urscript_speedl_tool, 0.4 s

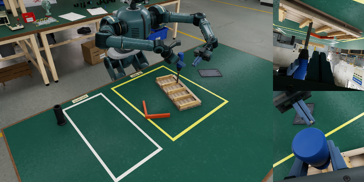R 268 607 1089, 73 64 24, 31 0 -95, 35. L 360 642 1136, -66 42 -62, 69 0 -73, 2. Base. Camera 1535, -1 60 80, 100 1 0

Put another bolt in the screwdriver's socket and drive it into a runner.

speedl(in_tool([-0.001, 0.001, 0.001, 0.00, 0.00, 0.00]), a=5) # right
rq_move(252) # right
speedl(in_tool([0.000, 0.000, 0.000, 0.00, 0.00, 0.00]), a=5) # left
rq_move(255) # left
set_base([0.000, 0.000, 0.000])
